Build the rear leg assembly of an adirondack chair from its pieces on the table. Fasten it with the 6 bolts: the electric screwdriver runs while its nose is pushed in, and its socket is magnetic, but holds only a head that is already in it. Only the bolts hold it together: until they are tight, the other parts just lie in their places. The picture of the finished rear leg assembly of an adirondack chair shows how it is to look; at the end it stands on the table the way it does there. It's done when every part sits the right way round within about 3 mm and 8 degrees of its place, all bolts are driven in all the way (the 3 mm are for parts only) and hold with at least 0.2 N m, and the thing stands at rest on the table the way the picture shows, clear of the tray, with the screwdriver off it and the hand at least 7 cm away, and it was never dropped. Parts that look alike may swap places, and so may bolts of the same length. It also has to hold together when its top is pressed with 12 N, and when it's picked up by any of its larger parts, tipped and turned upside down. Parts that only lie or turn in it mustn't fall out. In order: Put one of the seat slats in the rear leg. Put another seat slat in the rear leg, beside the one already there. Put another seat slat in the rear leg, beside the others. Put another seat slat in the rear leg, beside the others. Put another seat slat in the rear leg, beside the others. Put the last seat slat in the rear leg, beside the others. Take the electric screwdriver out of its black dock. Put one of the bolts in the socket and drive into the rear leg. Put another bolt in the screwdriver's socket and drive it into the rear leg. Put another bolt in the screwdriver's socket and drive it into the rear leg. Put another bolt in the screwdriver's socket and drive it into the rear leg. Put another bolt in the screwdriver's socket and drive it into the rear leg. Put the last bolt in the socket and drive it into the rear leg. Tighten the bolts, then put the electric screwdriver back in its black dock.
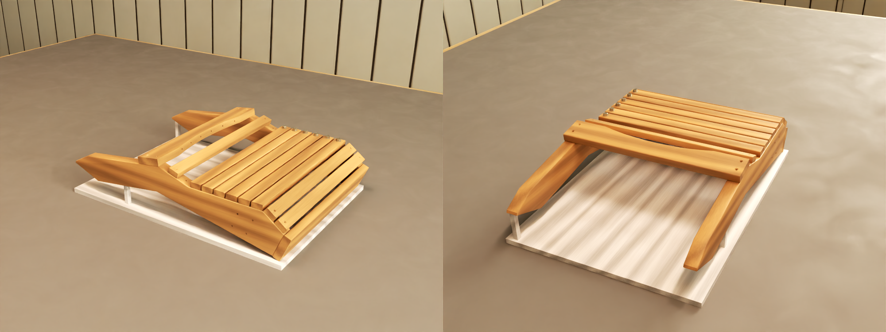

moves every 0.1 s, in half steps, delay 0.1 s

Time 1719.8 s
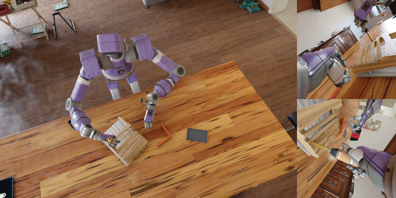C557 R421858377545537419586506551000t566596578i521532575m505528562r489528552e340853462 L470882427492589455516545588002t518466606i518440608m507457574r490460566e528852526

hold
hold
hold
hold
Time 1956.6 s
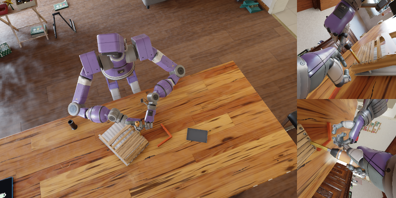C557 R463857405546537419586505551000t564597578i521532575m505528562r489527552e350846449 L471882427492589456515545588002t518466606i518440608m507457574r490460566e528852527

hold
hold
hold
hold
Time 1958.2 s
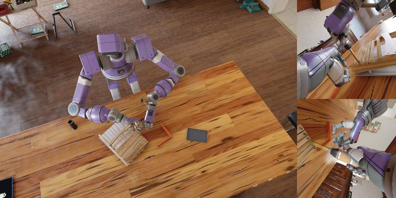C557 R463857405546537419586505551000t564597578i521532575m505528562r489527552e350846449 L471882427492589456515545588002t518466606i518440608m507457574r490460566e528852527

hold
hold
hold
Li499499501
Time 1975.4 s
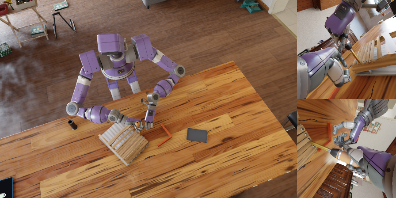C557 R463858405547537420585505552000t563597578i521532575m505528562r489528553e349841447 L471883427492589456515545588002t518466606i518440608m507457574r490460566e528852527

Li500498500
hold
hold
hold
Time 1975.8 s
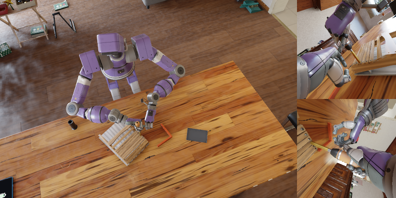C557 R463858405547537420585505552000t563597578i521532575m505528562r489528552e349841447 L471883427492589456515545588002t518466606i518441608m507457574r490460566e528852527

hold
hold
hold
hold
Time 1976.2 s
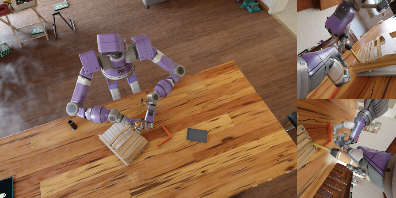C557 R463858405547537420585505552000t563597578i521532575m505528562r489528552e349841447 L471883427492589456515545588002t518466606i518441608m507457574r490460566e528852527

hold
hold
hold
hold
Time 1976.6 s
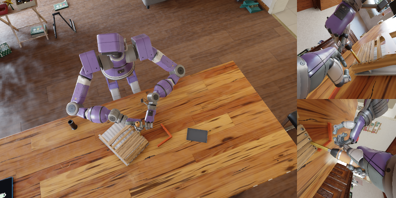C557 R463858405547537420585505552000t563597578i521532575m505528562r489528552e349841447 L471883427492589456515545588002t518466606i518441608m507457574r490460566e528852527

Li500497500
hold
hold
Li499497501
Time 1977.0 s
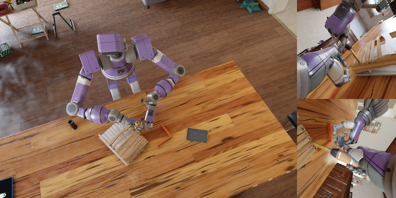C557 R463858405547537420585505552000t563597578i521532575m505528562r489528552e349841447 L471883427492589456515545588002t518466606i518441607m507457574r490460566e528852527

hold
hold
hold
hold
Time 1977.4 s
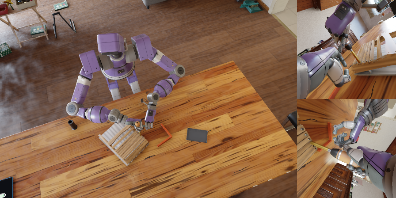C557 R463858405547537420585505552000t563597578i521532575m505528562r489528552e349841447 L471883427492589456515545588002t518466606i518440608m507457574r490460566e528852527

hold
hold
hold
hold
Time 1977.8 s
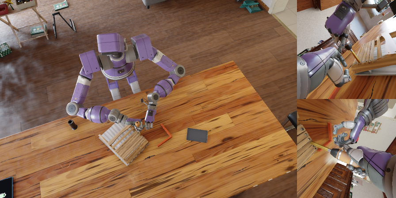C557 R463858405547537420585505552000t563597578i521532575m505528562r489528552e349841447 L471883427492589456515545588002t518466606i518440608m507457574r490460566e528852527

hold
hold
hold
hold
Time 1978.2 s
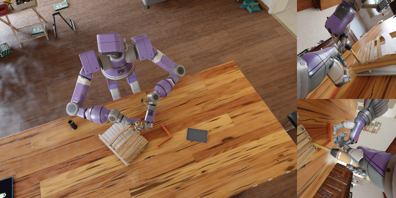C557 R463858405547537420585505552000t563597578i521532575m505528562r489528552e349841447 L471883427492589456515545588002t518466606i518440608m507457574r490460566e528852527

hold
hold
hold
hold
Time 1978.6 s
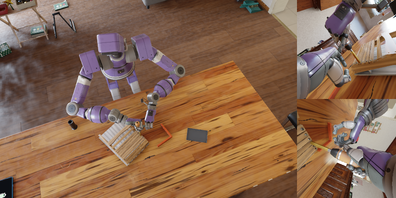C557 R463858405547537420585505552000t563597578i521532575m505528562r489528552e349841447 L471883427492589456515545588002t518466606i518440608m507457574r490460566e528852527

hold
hold
hold
hold
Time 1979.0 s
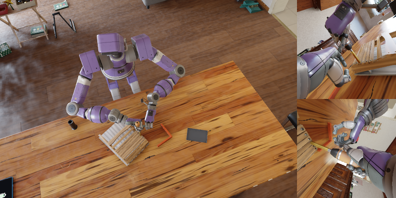C557 R463858405547537420585505552000t563597578i521532575m505528562r489528552e349841447 L471883427492589456515545588002t518466606i518440608m507457574r490460566e528852527

hold
R501510501
R501506501
R501504501 Li500498501
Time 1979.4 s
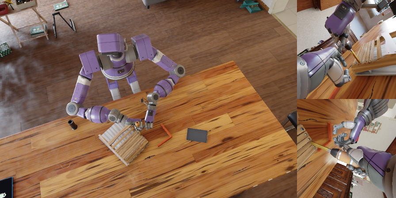C557 R463858405547537420585505552000t563597578i521532575m505528562r489527552e349841447 L471883427492589456515545588002t518466606i518440608m507457574r490460566e528852527

R501500504
R501498504
R501496504497502500500
R501492504
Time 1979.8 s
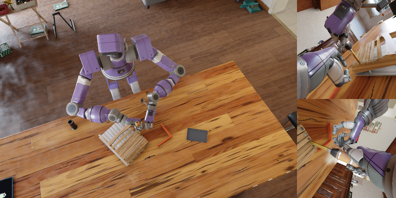C557 R463858405546537419586505551000t564596579i521532575m505528562r489527553e349841447 L471882427492589456515545588002t518466606i518440608m507457574r490460566e528852527

R501492501
R501496501
Li500499500
hold
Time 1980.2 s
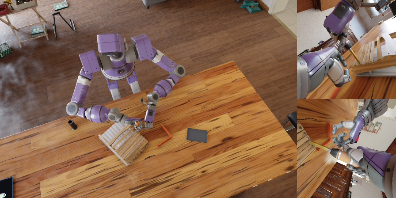C557 R463856405546536419586506551000t565596579i521532575m505528562r489527553e349841447 L471882427492589455515545588003t518466606i518439608m507457574r490460566e528852527

hold
hold
Li499500500
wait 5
R501496501 Li500500499
R501488501
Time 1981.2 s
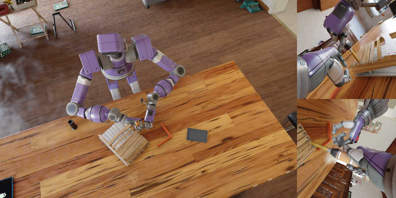C557 R463856405546536419586506551000t566596579i521532575m505528562r489527553e349841447 L471882427492589455515545588002t518466606i518440608m507457574r490460566e528852527

R501482501
R501478501
R501482501
hold
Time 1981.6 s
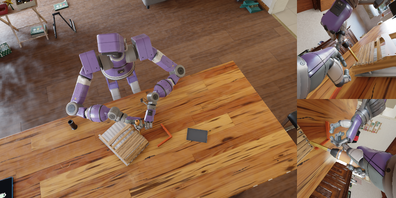C557 R463853405546536419586506551000t566596578i521532575m505528562r489527553e350840446 L470882427492589455516545588002t518466606i518440607m507457574r490460566e528852527

hold
R499498501
hold
hold
hold
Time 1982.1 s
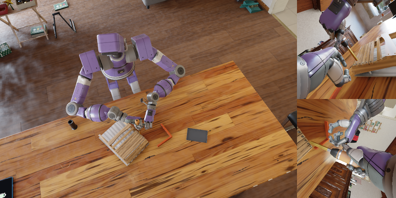C557 R463852405546536419586506551000t566596578i521532575m505528562r489527553e350840446 L470882427492589455516545588002t518466606i518440607m507457574r490460566e528852526

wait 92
L508500500
L517500501
L530500497
L537500494
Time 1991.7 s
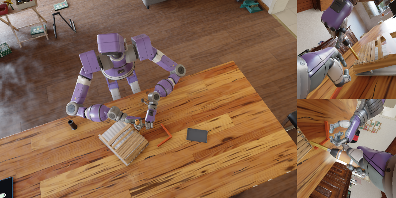C557 R463852405546536419586506551000t566596578i521532575m505528562r489527553e350840446 L474882427492589455516545588002t518466606i518440607m507457574r490460566e530851528

L541500485
L537498475
L533498468
L530500465
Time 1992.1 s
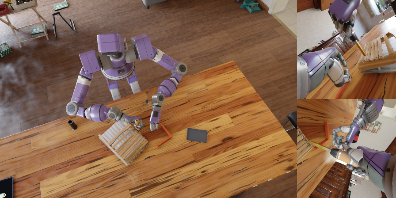C557 R463852405546536418586506551000t566596578i521532575m505528562r489527553e350840446 L481881422492589455516545588002t518466606i518440607m507457574r490460566e532847527

L526500469
L520500477
L511500488
hold
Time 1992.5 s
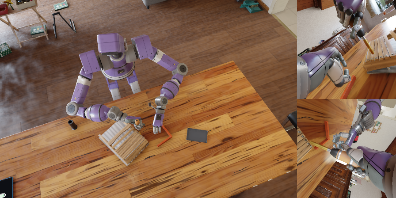C557 R463852405546536419586506551000t566596578i521532575m505528562r489527553e350840446 L485882418492589455516545588002t518466606i518440607m507457574r490460566e533846524

hold
hold
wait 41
Re508524512
Re514544522
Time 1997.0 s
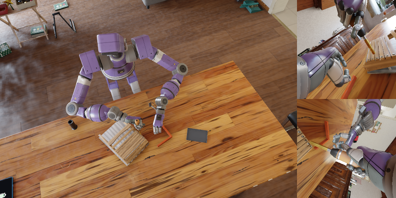C557 R463852405546536418586506551000t566596578i521532575m505528562r489527553e350840446 L486882417492589455516545588002t518466606i518440607m507457574r490460566e533846524

Re520554528 L500500500
Re524552530
Re528554531
Re525544528
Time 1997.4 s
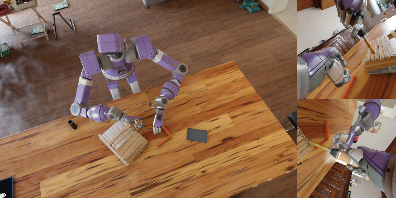C557 R463852405546536419586506551000t566596578i521532575m505528562r489527553e354852453 L486881417492589455516545588002t518466606i518440607m507457574r490460566e533846524

hold
hold
hold
hold
hold
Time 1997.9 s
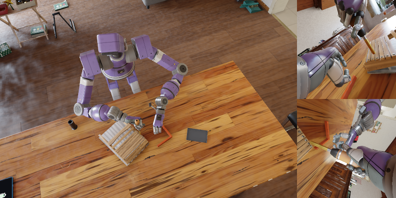C557 R463852405546536418586506551000t566596578i521532575m505528562r489527553e356855455 L486882417492589455516545588002t518466606i518440607m507457574r490460566e533846524

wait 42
R507504493
R517512483501500499500
R518516484
R510518491
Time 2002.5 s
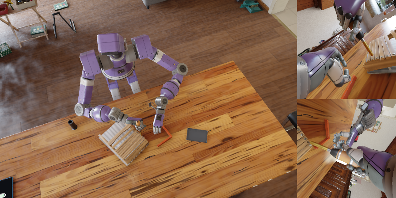C557 R465854403546536419586505551000t566596578i521532575m505528562r489527553e358856454 L486882417492589455516545588002t518466606i518440607m507457574r490460566e533846524

R503510497
R500504500
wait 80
R499502501
R496504501
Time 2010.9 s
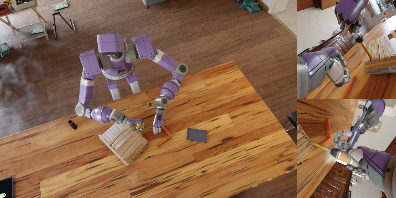C557 R466856402546536419586505551000t566596578i521532575m505528562r489527553e359856455 L486882417492589455516545588002t518466606i518440607m507457574r490460566e533846524

R496506501
R499506501
R500506500
hold
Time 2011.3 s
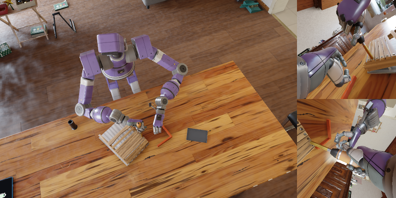C557 R466857402546535418586505551000t566596578i521532575m505528562r489527553e358856455 L485882417492589455516545588002t518466606i518440607m507457574r490460566e533846524

hold
hold
R500502500
hold
